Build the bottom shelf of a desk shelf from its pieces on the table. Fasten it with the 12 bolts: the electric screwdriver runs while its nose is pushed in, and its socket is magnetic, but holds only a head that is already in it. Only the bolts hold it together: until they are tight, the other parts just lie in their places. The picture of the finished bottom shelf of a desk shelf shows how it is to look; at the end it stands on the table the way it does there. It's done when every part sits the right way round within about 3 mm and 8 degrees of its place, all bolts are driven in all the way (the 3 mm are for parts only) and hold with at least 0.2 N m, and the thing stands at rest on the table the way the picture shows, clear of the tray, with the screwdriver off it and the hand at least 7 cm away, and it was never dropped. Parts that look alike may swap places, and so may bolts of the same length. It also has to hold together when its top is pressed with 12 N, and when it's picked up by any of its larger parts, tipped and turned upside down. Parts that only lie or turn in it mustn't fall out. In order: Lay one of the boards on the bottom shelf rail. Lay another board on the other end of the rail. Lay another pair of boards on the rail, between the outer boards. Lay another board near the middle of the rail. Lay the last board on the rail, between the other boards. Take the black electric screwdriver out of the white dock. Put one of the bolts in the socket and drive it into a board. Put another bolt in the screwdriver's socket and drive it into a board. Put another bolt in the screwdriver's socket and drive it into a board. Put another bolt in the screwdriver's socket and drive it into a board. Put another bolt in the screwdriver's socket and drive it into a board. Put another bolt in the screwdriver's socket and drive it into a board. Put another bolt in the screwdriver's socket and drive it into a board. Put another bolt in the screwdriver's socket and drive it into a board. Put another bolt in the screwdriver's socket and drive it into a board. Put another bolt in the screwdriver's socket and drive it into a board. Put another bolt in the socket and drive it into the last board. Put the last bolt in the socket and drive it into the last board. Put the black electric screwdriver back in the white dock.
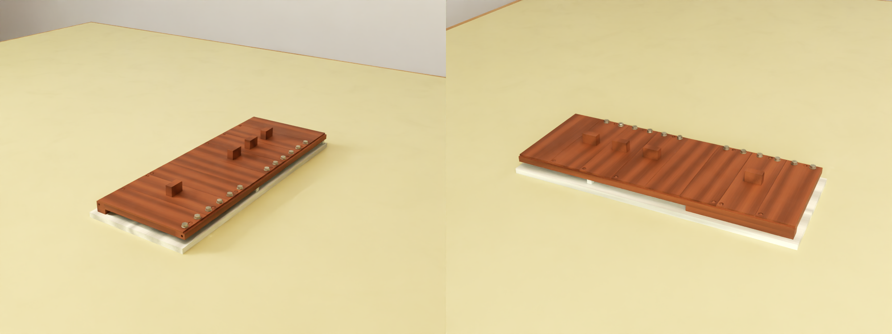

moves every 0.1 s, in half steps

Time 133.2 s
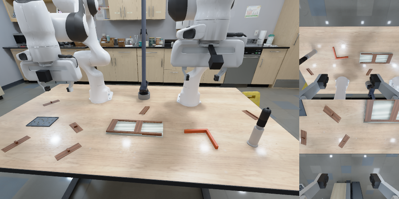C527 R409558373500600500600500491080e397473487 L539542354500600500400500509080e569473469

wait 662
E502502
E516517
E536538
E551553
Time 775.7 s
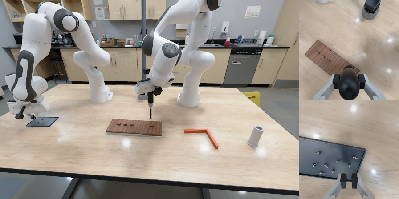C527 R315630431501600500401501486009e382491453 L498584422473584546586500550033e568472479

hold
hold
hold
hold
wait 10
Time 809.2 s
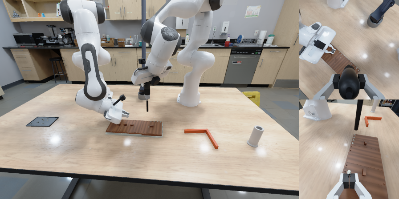C527 R467618420589545508510498401002e413486462 L492569420467585542578500562033e572471484

R545464470506522455500 L430454480500458502500
R540468474505516465500 L434460482500460502500
R533476483504510478500 L444468485500466502500
R523482492501504488500 L457478490500474502500
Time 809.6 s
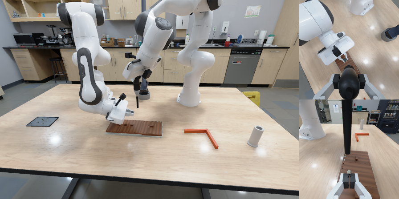C527 R475612416597525500500500400002e412489458 L479561417457584532558499581033e571471485

R516490499499502494500 L471490493498482502500
L486504497498492500500
L496508498
L500506498
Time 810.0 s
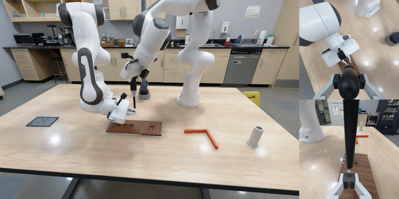C527 R477612416597523500500500400002e413489458 L476562416455584529554500584033e570471484

hold
L500500500500498500500
hold
hold
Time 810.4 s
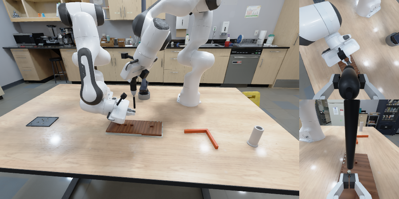C527 R477612416597523500500500400002e413489458 L476562416454584528553500585033e570471484

hold
hold
R500498500
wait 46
L502500500
L502504500500502500500
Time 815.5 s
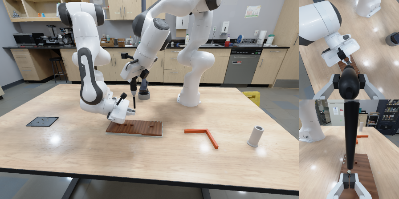C527 R477611416597523500500500400002e412489458 L476562416454584528553500585033e570471484

L502510500
L502512500
L502512500
L500510500
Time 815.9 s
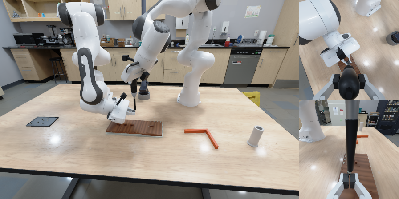C527 R477611416597523500500500400002e412489458 L476565416455584529554500584033e569471484

L500508502
L500504502
L500502500
L500502500
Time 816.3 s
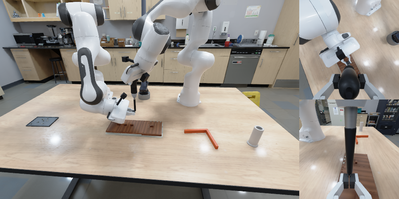C527 R477611416597523500500500400002e412489458 L476566416455584529554500584033e569471483

hold
L500500500500496500500
L500500498500492500500
hold
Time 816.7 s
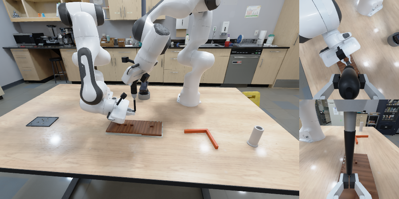C527 R477611416597523500500500400002e412489458 L476567416454584527551500586033e569471483

L500498498500500500500
L502498498498506500500
L504498500498508500500
L504498502498508500500
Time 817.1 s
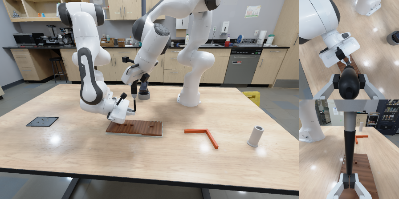C527 R477611416597523500500500400002e412489458 L476567416454584529554500584033e568471483

L500498504500508500500
hold
L496498502
L496498500500496500500
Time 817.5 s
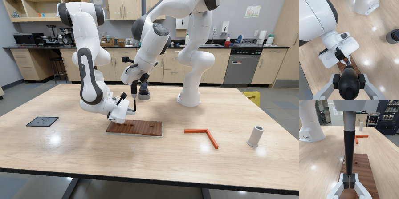C527 R477611416597523500500500400002e412489458 L476567416456585530556500583033e568471483

L498498498500494500500
L502498498
L502500498
L502500500500498500500
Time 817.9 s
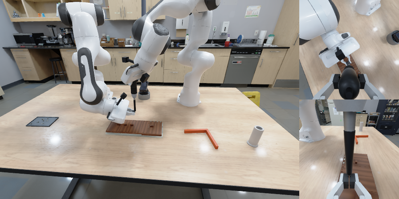C527 R476611416597523500500500400002e412489458 L476567416455584529554500584033e568471483

hold
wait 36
R500500500500500500514
R500500500500500500508
hold
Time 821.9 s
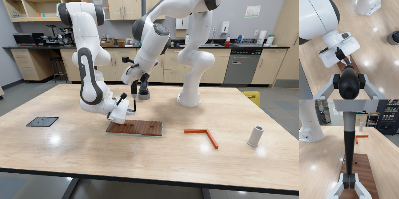C527 R477611416597523500500500400003e412489458 L476567416455584528554500584033e568471483

hold
hold
hold
hold
hold
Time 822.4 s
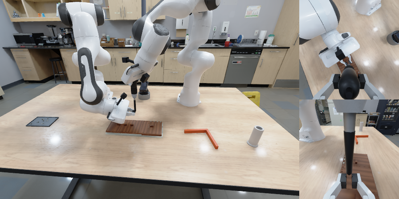C527 R477611416597523500500500400009e412489458 L476567416455585528554500584033e568471483

hold
R496500500
R488500499
R476502498
R468504499
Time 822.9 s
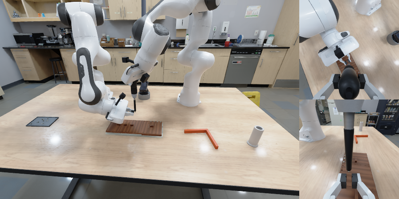C527 R474612415597523500500500400009e411488458 L476567416455585528554500584033e568471483

R468504501
R476502500
R472502499500500502500 L504502502500504500500
R461502495500498504500 L510506503500510500500
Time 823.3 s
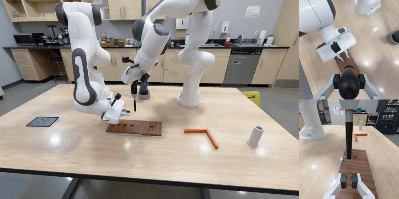C527 R468612416597524500500500400009e409488457 L476567416455585529555501584033e568471483

R443504489501498512500 L525514508502520500500
R430508480500496520500 L539522511502530500500
R413510474500492526500 L554532515500540500500
R401514473501490532500 L560538521500546500500
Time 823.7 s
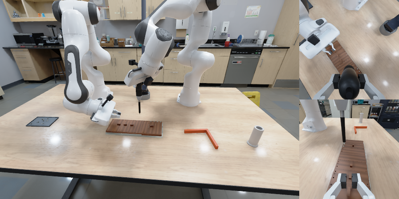C527 R453614412593536503503501400009e405486459 L484572419462584538571501570033e569471482

R397512469501492534500 L552536521500540498500
R401512471501490534500 L540532517500530498500
R400512477499490534500 L525532510500520498500
R396512479499490534500 L514532505
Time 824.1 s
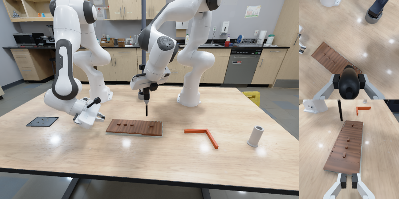C527 R432616406582557509509502400009e401484461 L493580422472585545586501551033e568472480

R394512481499490534500e494498503 L506528501500504500500
R394512481499490532500 L502522500500502500500
R392512484499490532500 L500512500
R390510488499490530500
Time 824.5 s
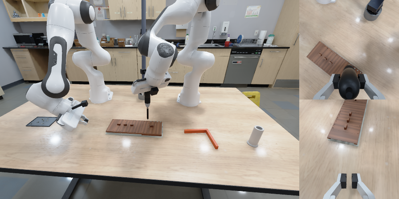C527 R409619403566574514516505401009e399484461 L494585422473585546587500550033e565472478

R391510494497490530500
R390510500497492530500
R388512506497492528500
R388512510494492527500
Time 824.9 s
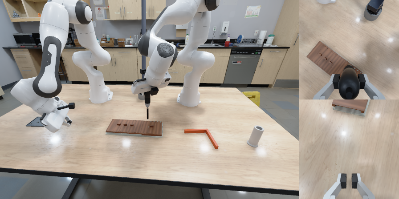C527 R386620402549586516521506402009e396484461 L494584422473585546587500550033e566472478

R391512516494492527500
R395512519494492527500
R396512525492492525500 L500500498
R394510530490492523500
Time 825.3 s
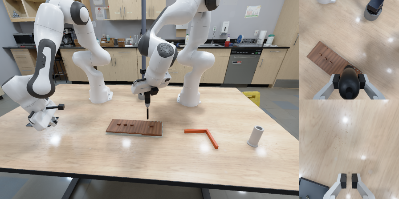C527 R363623407532594514526505404009e392484460 L494585422473585546587500550033e565472478

R394508532490492523500e490504495
R395510535492492523500 L500498500
R397510539490492523500
R398510545490492521500
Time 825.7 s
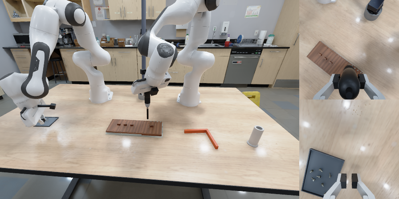C527 R341625414516598508531503405009e389485459 L494585422473585546587500550033e565472478

R408510548490492521500
R416512552490494519500
R432514544491496517500
R447516535495496512500
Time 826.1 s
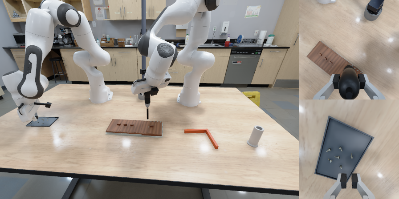C527 R323627424504600501535500406009e383486459 L494585422473585546587500550033e565472478

R468516519497498508500
R485516507
R496514500500500502500
hold
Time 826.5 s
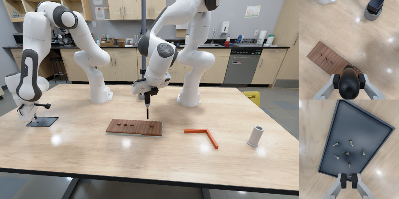C527 R319630426500600500537500407009e379489457 L494585422473585546587500550033e565472478

hold
hold
R502500500
hold
hold
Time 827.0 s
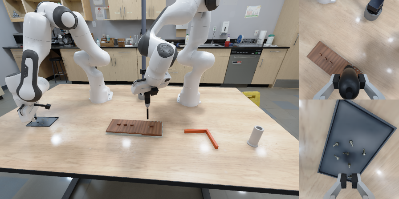C527 R319630426500600500537500407009e380489456 L494585422473585546587500550033e565472478

hold
hold
hold
hold
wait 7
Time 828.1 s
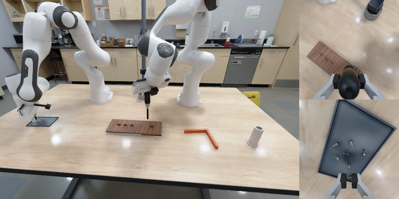C527 R319630426500600500537500407009e380489456 L494585422473585546587500550033e565472478

hold
hold
hold
hold
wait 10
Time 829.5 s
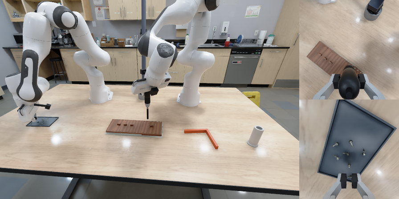C527 R319630426500600500537500407009e380489456 L494585422473585546587500550033e565472478

hold
hold
hold
hold
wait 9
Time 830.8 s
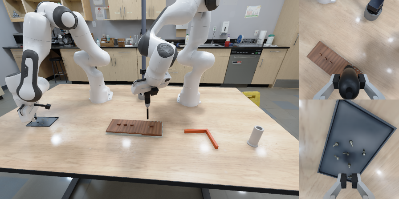C527 R319630426500600500537500407009e380489456 L494585422473585546587500550033e565472478

hold
hold
hold
hold
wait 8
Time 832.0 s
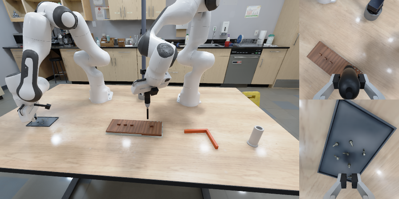C527 R319630426500600500537500407009e380489456 L494585422473585546587500550033e565472478

hold
hold
hold
hold
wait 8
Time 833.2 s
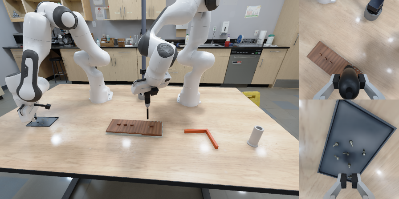C527 R319630426500600500537500407009e380489456 L494585422473585546587500550033e565472478

hold
hold
hold
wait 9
R498504500 L500500500
